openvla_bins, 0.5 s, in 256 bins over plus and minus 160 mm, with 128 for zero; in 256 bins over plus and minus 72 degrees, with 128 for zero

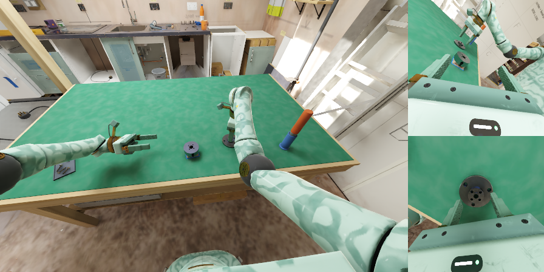R 141 -9 678, -1 67 74, 39 -68 62, 64. L -222 22 568, 99 -9 8, 10 31 -95, 110. Base. Camera 553, 0 -67 -74

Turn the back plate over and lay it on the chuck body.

127 141 141 128 128 128 149 128 128 128 128 128 128 254 128 128 128
